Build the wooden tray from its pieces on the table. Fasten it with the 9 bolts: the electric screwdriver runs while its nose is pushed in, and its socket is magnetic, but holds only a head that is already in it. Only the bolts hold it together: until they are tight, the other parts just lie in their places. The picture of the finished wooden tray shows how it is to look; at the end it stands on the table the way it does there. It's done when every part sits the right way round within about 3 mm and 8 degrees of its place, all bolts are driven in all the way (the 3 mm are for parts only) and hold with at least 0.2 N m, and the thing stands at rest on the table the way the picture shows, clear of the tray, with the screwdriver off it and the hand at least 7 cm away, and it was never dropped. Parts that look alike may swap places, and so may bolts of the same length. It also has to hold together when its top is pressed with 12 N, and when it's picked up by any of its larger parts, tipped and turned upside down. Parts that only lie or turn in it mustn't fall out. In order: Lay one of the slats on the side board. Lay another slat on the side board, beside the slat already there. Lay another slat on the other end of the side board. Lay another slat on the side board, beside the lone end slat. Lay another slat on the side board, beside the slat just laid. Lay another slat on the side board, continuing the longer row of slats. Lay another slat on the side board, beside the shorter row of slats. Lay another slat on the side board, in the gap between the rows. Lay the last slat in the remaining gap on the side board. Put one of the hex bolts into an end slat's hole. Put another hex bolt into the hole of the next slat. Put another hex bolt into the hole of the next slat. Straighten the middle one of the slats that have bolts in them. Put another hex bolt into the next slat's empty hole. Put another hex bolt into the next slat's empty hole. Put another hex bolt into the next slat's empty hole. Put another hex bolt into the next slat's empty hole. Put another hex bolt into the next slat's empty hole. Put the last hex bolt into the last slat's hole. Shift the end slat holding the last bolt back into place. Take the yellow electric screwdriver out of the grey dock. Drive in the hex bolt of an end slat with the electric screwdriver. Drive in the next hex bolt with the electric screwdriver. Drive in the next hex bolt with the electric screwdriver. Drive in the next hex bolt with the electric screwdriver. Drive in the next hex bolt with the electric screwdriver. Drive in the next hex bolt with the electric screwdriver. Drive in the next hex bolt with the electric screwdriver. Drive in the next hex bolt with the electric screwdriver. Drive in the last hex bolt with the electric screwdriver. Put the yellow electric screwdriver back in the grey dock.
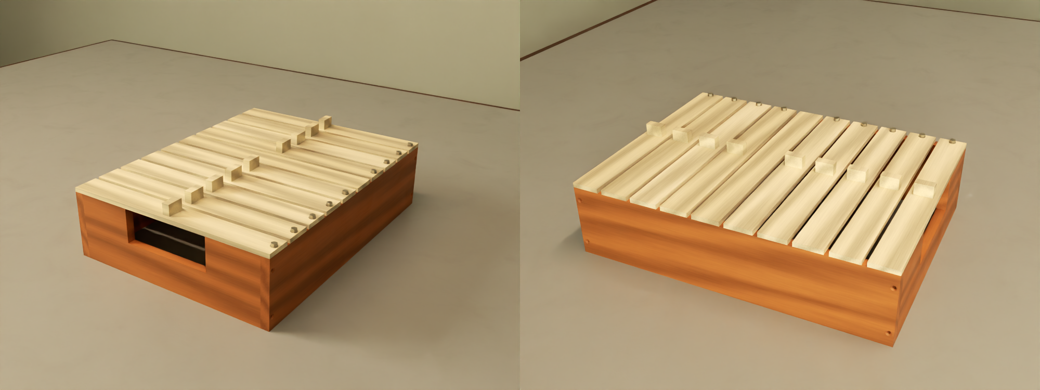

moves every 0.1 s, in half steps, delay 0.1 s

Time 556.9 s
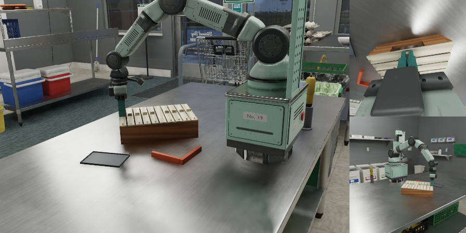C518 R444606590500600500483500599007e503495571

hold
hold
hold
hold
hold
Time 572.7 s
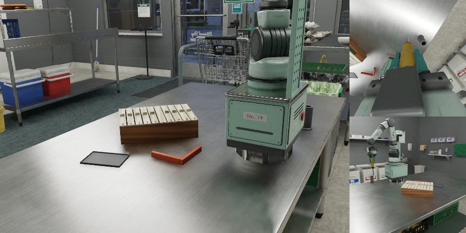C518 R613555609500600499600500501037e585441557

R397502534500496500500
R395500524503494501500
R392500517
R394500510501496502500
R392500501498494501500
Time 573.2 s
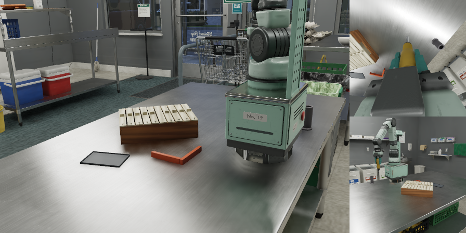C518 R583556617501600500600499505037e579441558

R393498492500494500500
R398496484500494500500
R399498475
R401500465501496502500
R402500456501494502500
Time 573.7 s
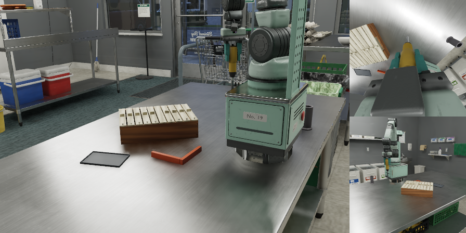C518 R555556612501600500600499510037e574441557

R404498451
R410498444498496501500
R413498436498494501500
R421498429
R426500420501496502500
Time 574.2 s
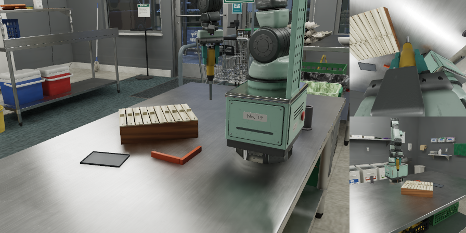C518 R534556599501600500599499514037e571441554

R434504419501496502500
R439506417500496500500
R451512423
R461518432498498501500
R478528457
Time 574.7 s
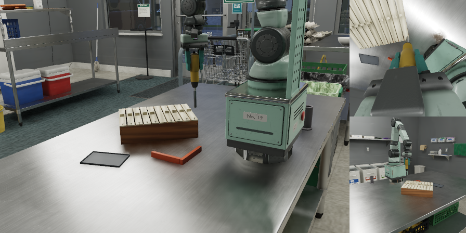C518 R518559578501600501599499517037e567441550

R490532480
R496522495
R499506498
hold
hold
hold
